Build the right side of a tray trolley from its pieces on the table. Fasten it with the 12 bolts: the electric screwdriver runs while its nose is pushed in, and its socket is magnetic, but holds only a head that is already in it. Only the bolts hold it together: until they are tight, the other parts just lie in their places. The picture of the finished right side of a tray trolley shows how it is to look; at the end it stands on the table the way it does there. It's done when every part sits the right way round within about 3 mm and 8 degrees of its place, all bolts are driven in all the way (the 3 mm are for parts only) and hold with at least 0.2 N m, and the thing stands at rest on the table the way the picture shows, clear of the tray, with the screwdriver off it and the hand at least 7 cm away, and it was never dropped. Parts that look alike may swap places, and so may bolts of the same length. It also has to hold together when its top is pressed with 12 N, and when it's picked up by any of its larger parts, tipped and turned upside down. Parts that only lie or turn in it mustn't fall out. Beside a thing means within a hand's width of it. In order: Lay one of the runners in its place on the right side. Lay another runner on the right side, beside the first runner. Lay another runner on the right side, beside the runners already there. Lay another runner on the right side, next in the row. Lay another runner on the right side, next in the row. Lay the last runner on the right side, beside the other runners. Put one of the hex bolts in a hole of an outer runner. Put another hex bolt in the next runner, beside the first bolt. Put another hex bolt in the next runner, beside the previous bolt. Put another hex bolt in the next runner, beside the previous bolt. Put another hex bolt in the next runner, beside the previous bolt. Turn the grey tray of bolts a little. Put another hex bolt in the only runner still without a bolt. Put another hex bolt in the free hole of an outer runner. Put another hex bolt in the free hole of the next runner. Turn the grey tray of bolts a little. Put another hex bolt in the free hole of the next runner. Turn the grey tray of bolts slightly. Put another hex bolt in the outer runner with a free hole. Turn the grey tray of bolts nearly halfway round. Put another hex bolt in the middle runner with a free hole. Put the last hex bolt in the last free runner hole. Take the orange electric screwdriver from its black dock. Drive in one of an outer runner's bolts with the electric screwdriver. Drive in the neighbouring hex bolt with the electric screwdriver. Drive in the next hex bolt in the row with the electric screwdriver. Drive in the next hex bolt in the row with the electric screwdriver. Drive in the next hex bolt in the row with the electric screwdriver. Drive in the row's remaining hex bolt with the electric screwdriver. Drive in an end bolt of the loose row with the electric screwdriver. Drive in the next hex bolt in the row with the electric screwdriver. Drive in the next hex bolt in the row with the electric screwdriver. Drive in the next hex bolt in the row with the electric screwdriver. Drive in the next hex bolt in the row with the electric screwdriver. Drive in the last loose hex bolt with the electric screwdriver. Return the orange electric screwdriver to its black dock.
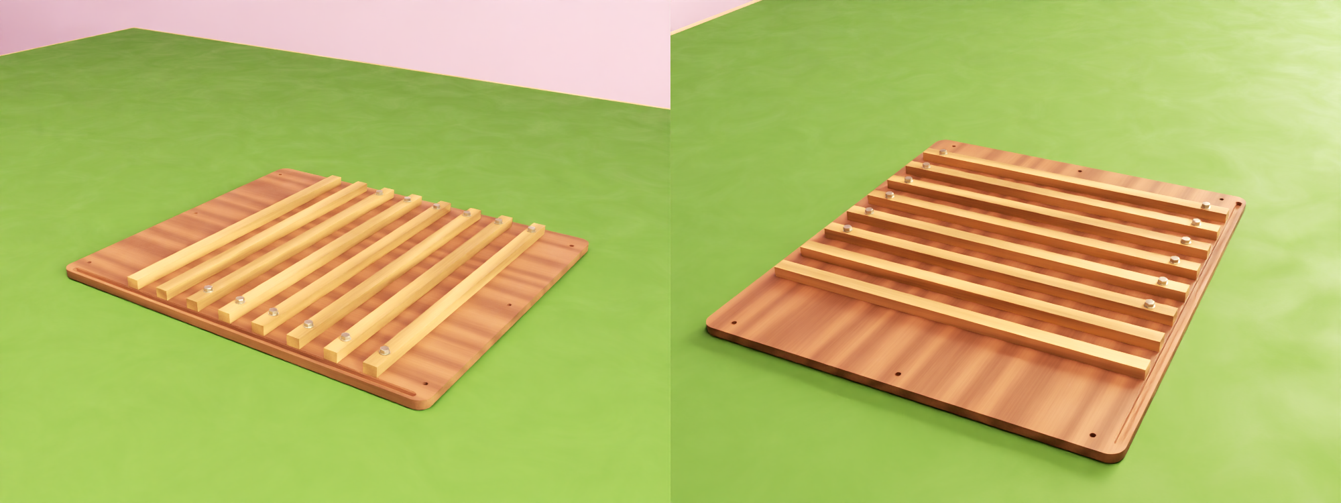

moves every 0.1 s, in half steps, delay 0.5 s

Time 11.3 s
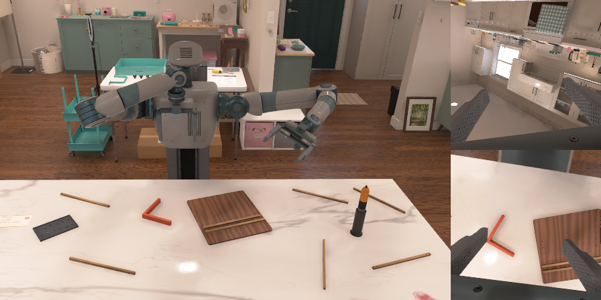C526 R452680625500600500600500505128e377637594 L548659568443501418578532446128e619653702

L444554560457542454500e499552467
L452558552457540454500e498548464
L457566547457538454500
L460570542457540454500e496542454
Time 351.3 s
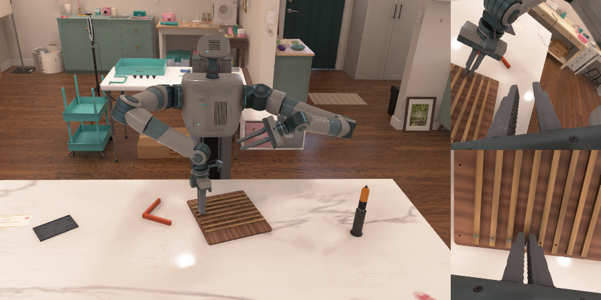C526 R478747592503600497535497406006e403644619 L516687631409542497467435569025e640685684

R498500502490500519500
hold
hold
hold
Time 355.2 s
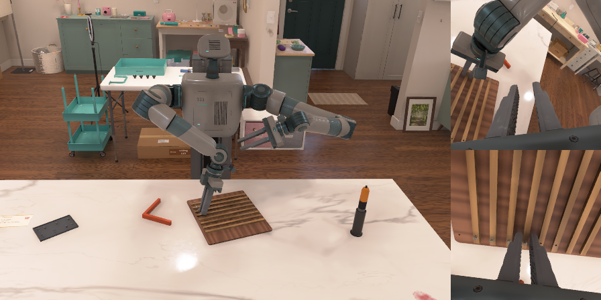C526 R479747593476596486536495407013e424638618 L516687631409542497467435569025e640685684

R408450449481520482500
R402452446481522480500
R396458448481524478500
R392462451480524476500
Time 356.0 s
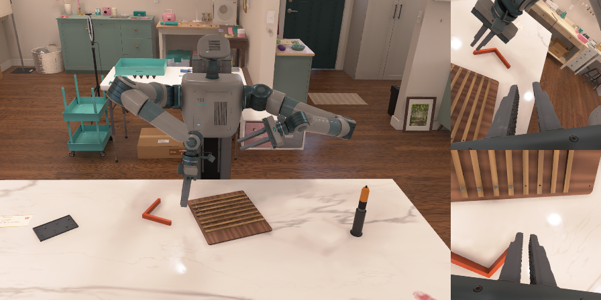C526 R458730580487596475518477404011e399627625 L516687631409542497468435569025e640685684

R381480465483524469500
R382484467483524469500e393544580
R379490472485524469500
R380494478485524469500
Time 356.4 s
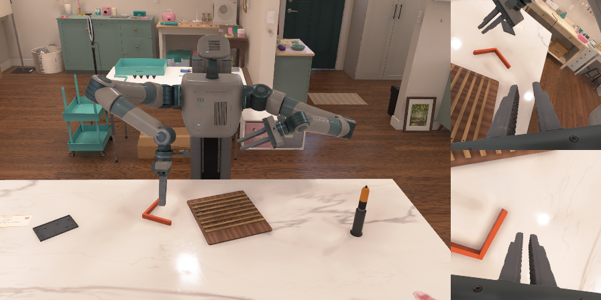C526 R438724571498593464499464407011e374629634 L516687631409542497467435569025e640685684

R380500484486522466500
R378502489486522464500e426556591
R379506493488522464500
R381512498490520463500
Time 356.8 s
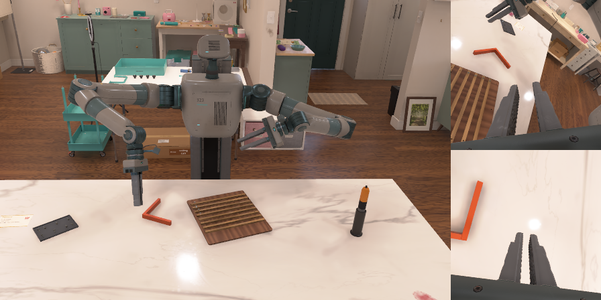C526 R416721565509588454476457413011e351638649 L516687631409542497467435569025e640685684

R382516506490520463500
R384516512490518463500
R387522516492518465500
R389526517492516465500
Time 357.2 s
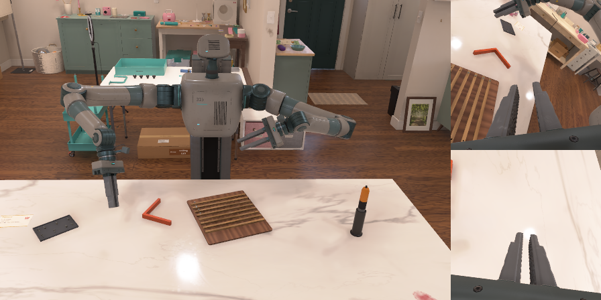C526 R394721561521581445455458421011e335648665 L516687631409542497467435569025e640685684

R392532520494514464500
R391534525494514464500
R392536531494514464500
R393538535496512466500
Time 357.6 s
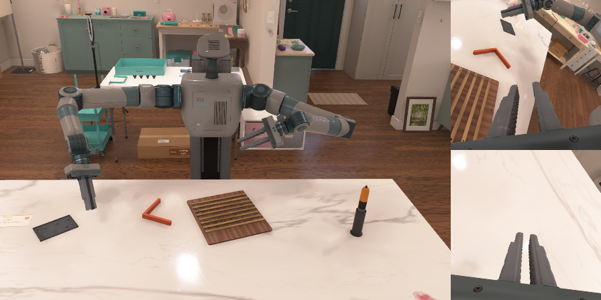C526 R373725562531571437437466430011e325658682 L516687631409542497467435569025e640685684

R401538533497510468500
R412538528495510470500
R430538524497508476500
R447536520498506482500
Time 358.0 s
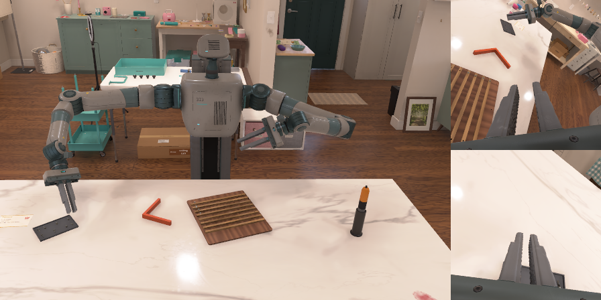C526 R352731566541561432425480437011e321666693 L516687631409542497467435569025e640685684

R468530513497504488500
R485526507
R495518503
R500510500
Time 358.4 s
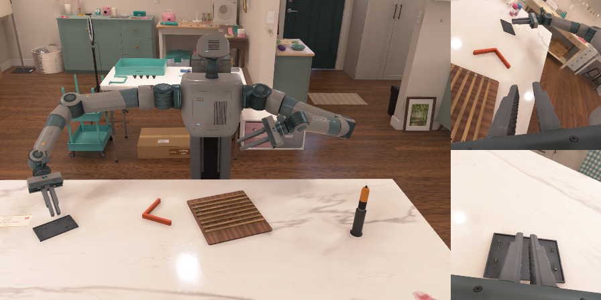C526 R334739572547551428418495443011e320671697 L516687631409542497467435569025e640685684

R502504500
hold
R502498502
hold
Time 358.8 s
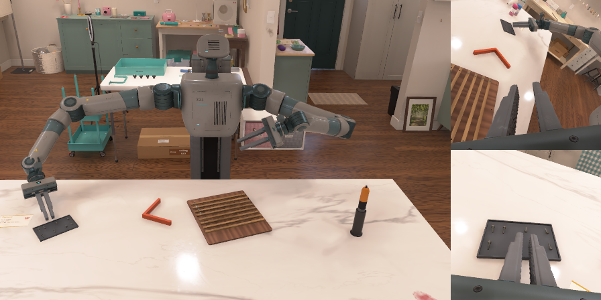C526 R328745573549546426417500444011e321674695 L516687631409542497467435569025e640685684

hold
hold
hold
hold
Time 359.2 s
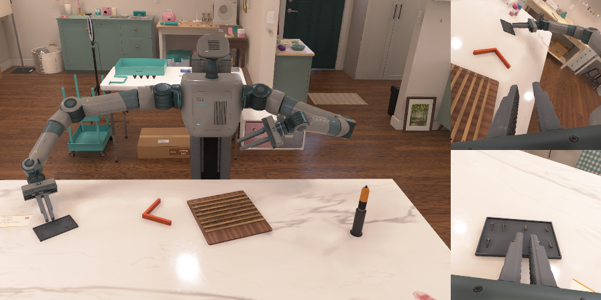C526 R328746573549547426417500445011e321675694 L516687631409542497467435569025e640685684

hold
hold
hold
hold
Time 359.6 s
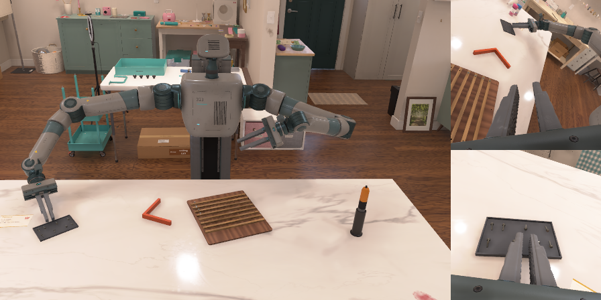C526 R328746573549547426417500445011e321675694 L516687631409542497467435569025e640685684

hold
hold
hold
hold
